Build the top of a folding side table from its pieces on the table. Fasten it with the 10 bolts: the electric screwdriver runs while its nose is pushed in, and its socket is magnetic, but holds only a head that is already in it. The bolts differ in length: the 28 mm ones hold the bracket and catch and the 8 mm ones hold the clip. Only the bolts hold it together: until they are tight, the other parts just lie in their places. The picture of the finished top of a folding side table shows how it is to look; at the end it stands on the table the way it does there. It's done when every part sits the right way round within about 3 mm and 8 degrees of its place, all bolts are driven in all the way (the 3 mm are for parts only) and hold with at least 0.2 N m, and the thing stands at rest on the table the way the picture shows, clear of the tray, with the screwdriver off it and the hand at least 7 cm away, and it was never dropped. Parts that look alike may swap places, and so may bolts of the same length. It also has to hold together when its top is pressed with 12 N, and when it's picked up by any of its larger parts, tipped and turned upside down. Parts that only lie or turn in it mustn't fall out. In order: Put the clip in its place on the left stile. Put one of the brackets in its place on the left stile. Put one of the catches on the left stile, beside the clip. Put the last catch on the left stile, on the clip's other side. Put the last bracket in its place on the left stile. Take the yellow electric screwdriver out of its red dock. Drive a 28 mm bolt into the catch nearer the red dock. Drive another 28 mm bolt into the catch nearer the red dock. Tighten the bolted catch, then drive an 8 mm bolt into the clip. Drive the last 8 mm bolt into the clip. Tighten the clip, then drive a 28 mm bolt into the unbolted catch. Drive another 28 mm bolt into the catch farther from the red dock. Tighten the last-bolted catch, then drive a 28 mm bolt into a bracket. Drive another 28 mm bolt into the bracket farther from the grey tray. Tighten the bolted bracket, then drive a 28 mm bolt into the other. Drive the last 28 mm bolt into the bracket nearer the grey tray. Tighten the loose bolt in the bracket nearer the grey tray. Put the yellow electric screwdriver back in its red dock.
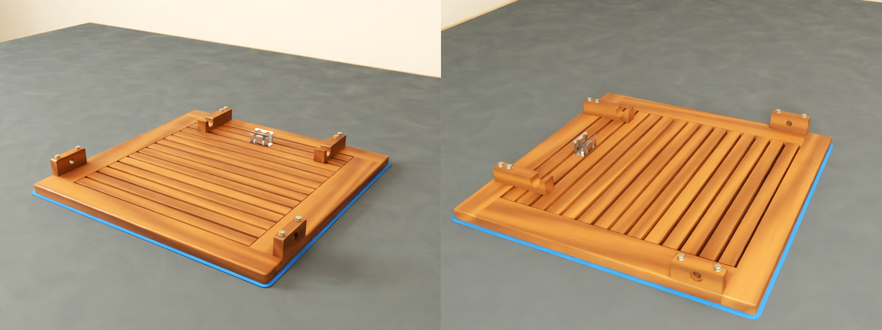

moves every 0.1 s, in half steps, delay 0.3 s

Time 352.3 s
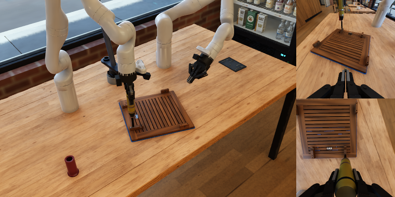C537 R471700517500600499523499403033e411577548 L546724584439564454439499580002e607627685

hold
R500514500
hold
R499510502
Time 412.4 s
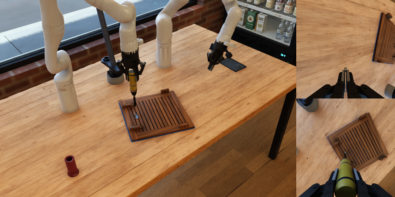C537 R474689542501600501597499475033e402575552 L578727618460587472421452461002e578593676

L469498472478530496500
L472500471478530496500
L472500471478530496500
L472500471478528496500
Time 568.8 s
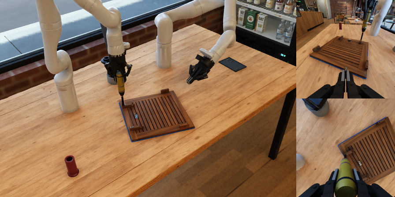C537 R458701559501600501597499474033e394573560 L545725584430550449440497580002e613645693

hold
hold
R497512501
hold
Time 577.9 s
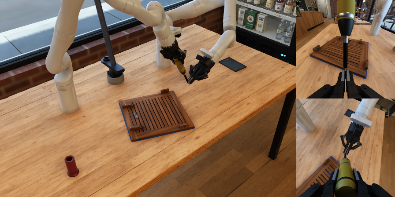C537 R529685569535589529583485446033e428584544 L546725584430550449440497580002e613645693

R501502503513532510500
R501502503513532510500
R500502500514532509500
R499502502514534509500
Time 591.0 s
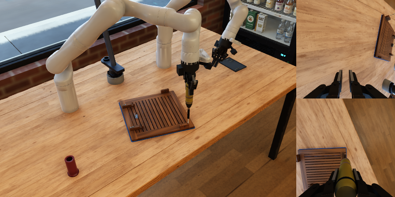C537 R536692519502600499522499402033e459607542 L587728631456584468428445458016e583599688

L528498533520470501500
L528496533521468499500
L530498534521466497500
L533500533520466496500
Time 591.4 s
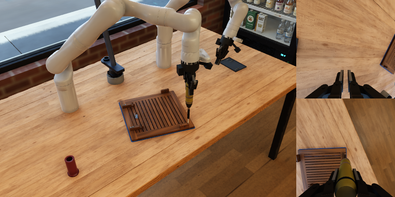C537 R536691519502600499522499402033e459607542 L593729639463589472443454432010e580595685

L532502535519466498500
L531500537517466497500
L529500536518466495500
L529502536516466494500
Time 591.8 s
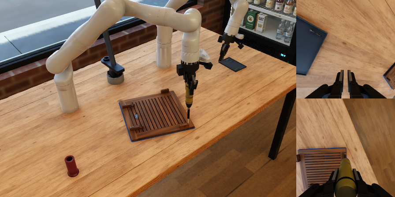C537 R536691519502600499522499402033e459607543 L600729647470593477461466414010e576592681

L528504533515466496500
L530504534516466494500
L529506532514466493500
L528508533514466493500
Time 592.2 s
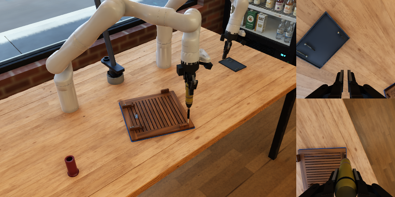C537 R536691519502600499522499402033e459607542 L606729654478596482483478404010e574590678

L528512535512464493500
L527514531512464493500
L525520532512464493500
L525522532511466492500
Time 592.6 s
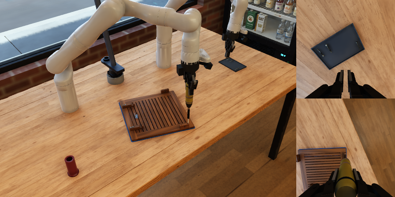C537 R536691519502600499522499402033e459607543 L612730661485598487508488401010e574590675

L522526528509468491500
L521526526509472491500
L515528516507480494500
L510528511504486495500
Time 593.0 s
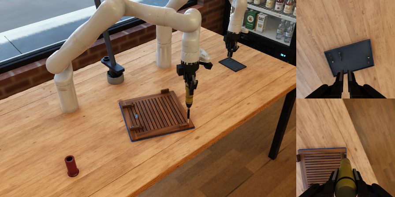C537 R536691519502600499522499402033e459607543 L617733667492599491530494405010e575591671

L505522504
L502514501
L502506501
hold
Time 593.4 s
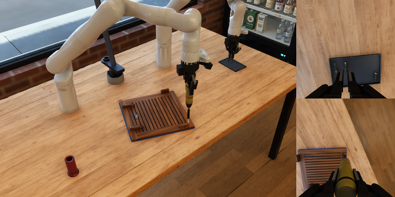C537 R536691519502600499522499402033e459607542 L621740672499600496547497412010e579593669

hold
hold
L500500500
hold
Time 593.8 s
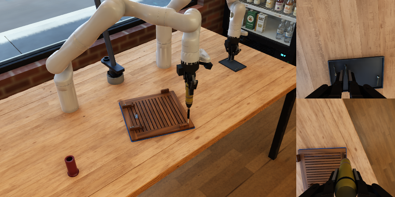C537 R536691519502600499522499402033e459607542 L621742672499600496548497412010e580594669

hold
hold
hold
hold
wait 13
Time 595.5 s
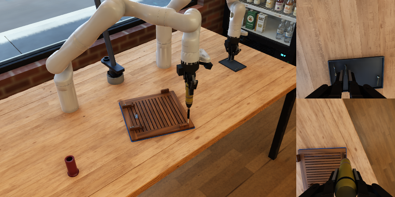C537 R536691519502600499522499402033e459607542 L621742672499600496548497412010e580594669

hold
hold
hold
hold
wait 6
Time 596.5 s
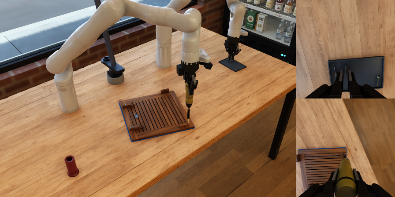C537 R536691519502600499522499402033e459607542 L621742672499600496548497412010e580594669

hold
hold
hold
hold
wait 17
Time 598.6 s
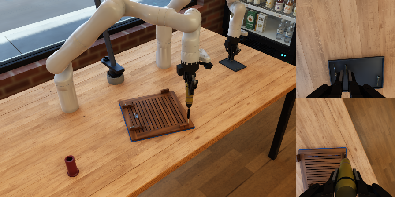C537 R536691519502600499522499402033e459607542 L621742672499600496548497412010e580594669

hold
hold
hold
hold
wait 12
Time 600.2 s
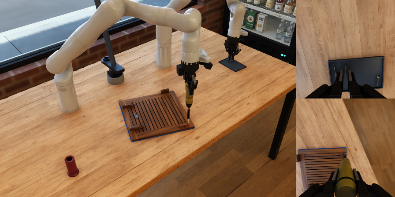C537 R536691519502600499522499402033e459607542 L621742672499600496548497412010e580594669

hold
hold
hold
hold
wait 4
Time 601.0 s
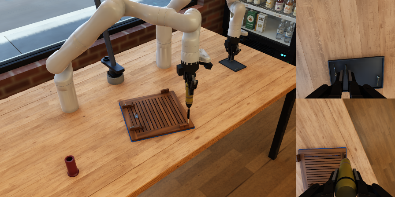C537 R536691519502600499522499402033e459607542 L621742672499600496548497412010e580594669

hold
hold
hold
hold
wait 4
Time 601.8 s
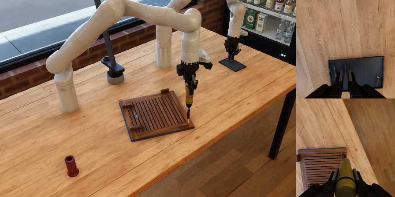C537 R536691519502600499522499402033e459607542 L621742672499600496548497412010e580594669

hold
hold
hold
hold
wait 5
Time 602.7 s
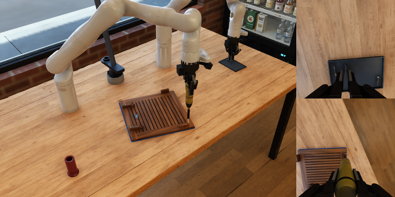C537 R536691519502600499522499402033e459607542 L621742672499600496548497412010e580594669

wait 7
L501502498502498501500
R498500499 L503504499504496502500
R496502498 L504508497504494502500
R496504498 L503510499504494500500e508508488
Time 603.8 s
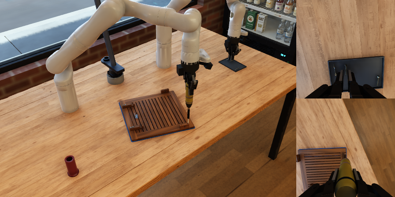C537 R536691519502600499522499402033e459607542 L621742672499600496548497412010e580594669

R498504499 L500512496504498502500
R499504502 L499512497
R499504502 L500510500
R499504502 L500506500
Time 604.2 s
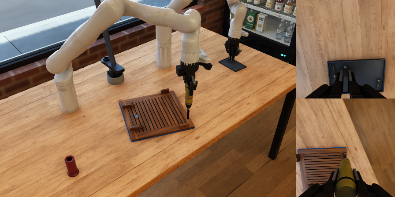C537 R536692519502600499522499402033e459607542 L622743672499600498551499414010e582595667

R498502499 L500504500
hold
hold
hold
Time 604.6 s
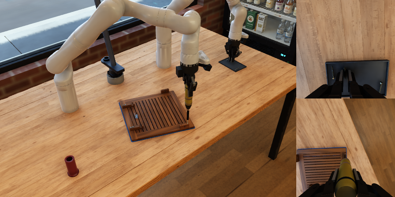C537 R536694519502600499522499402033e459607542 L622745671498600499551500414010e583597666

hold
hold
hold
hold
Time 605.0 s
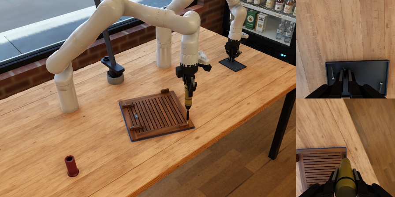C537 R535694519502600499522499402033e459606542 L622745671498600499551500414010e583597666

hold
hold
hold
hold
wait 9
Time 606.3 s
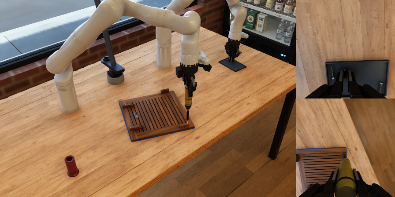C537 R536694519502600499522499402033e459606542 L622745671498600499551500414010e583597666

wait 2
L500502500500498500495
R500500500 L500502500500498500495
R502504501 L499502502500500500495
R501510498
R501514498
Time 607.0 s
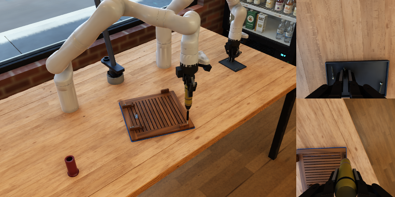C537 R536694519502600499522499402033e459606542 L622745671498600499551500414006e583597666

R499514497 L500502500
R501512498 L500504500
R500508500
R499506502 L497502501
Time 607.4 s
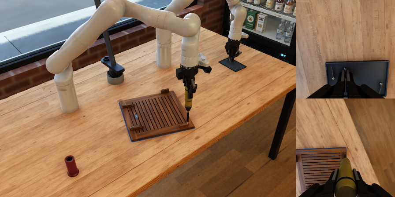C537 R536696519502600499522499402033e459607542 L622745671498600499551500414002e583597666

L497498501
L497490501
L500478500
L503470499
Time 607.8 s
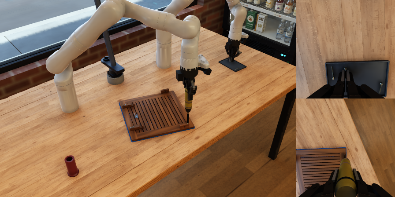C537 R536698519502600499522499402033e459607542 L622745671498600499551500414002e583597666

L502466501
L499466502
L501470503
L500480500
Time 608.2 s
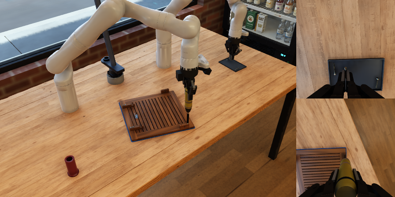C537 R536698519502600499522498402033e459607542 L621741671498600499551500414002e581595666

L503488499
hold
hold
hold
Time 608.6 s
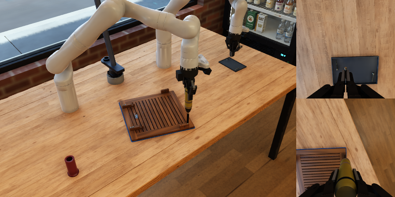C537 R536698519502600499522498402033e459607542 L621735672498600499551500414002e576591666

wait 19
L500498500
R500500500 L500494500
R499496502 L497488496500502500500
R499494502 L493482492499508502500
